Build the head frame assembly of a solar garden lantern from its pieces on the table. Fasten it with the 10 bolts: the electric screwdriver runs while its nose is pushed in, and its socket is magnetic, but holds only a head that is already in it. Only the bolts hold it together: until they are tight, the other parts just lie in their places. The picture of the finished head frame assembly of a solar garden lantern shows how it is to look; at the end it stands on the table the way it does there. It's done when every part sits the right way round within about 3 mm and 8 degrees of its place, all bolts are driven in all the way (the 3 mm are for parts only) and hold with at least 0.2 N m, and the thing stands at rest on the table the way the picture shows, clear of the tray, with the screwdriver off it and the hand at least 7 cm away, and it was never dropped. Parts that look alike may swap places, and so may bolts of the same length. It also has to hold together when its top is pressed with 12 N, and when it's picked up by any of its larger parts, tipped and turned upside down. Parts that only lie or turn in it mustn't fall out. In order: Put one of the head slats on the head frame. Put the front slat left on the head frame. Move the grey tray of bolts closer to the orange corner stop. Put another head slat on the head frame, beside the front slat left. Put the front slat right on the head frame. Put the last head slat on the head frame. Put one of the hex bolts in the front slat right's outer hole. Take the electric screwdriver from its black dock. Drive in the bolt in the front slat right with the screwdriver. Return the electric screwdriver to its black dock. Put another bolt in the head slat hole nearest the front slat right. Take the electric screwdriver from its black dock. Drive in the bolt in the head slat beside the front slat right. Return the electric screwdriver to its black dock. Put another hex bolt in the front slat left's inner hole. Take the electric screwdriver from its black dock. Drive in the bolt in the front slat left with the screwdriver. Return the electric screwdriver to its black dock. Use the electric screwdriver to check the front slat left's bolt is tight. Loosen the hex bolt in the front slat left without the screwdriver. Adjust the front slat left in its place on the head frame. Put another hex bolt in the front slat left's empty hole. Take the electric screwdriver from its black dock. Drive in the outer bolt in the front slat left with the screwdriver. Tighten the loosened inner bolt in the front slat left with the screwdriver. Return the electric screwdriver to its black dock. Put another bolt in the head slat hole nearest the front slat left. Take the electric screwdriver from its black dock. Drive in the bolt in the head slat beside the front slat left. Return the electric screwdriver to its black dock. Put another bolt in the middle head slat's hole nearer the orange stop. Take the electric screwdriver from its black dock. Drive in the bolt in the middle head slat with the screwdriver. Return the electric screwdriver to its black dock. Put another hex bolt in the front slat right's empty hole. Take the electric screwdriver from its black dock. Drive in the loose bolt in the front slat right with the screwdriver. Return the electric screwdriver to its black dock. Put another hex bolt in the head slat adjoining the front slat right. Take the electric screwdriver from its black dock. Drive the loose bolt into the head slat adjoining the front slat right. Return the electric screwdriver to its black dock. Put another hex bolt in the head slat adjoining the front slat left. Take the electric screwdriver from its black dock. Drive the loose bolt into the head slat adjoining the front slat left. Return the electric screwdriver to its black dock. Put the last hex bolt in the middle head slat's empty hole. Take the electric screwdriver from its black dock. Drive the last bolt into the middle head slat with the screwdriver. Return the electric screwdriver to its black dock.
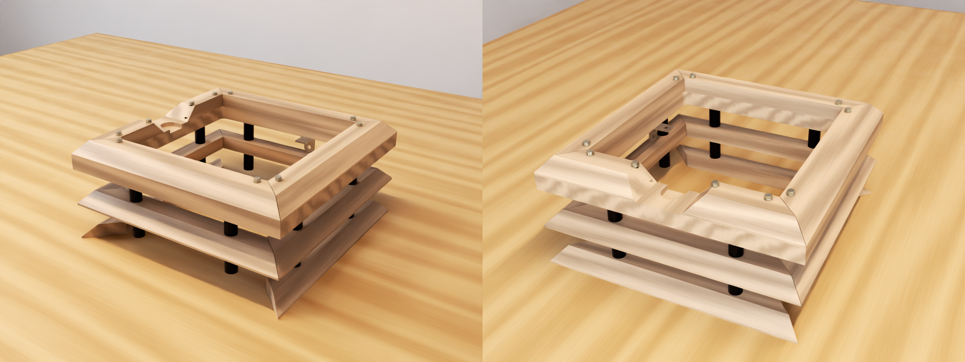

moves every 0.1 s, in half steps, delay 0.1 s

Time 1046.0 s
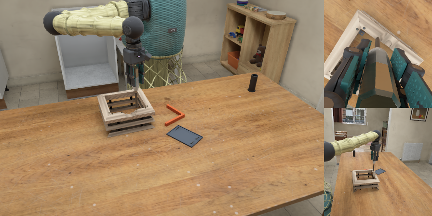C533 R473639520500600500424500435031e372597584

R544488526500484500500e520500484
R556494534500480500500
R567498541500476500500
R575500548500472500500
R580498551500472500500e543500470
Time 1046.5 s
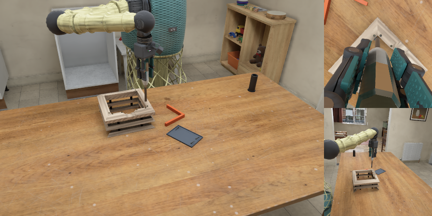C533 R485636528500600500435500424031e378596580

R580498554500470500500
R581500555500470500500
R582500554502470499500e554496469
R586498552502470499500
R586496549500468500500e566496467
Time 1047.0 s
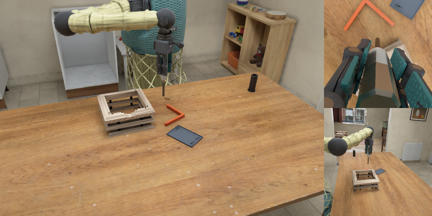C533 R507637541500600500458500409031e391594571

R584494550500470500500
R584494553500470500500e570496472
R583494551499470498500
R580496551500470500500e572496475
R580494551500470500500
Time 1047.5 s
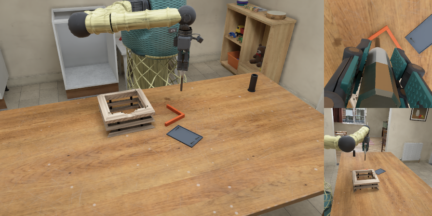C533 R529637555500600499486499401031e410593563

R581498550500470500500e578498478
R583498549502470499500
R581498550502470499500e581498483
R581498550499470498500
R583500551499470498500e586498489
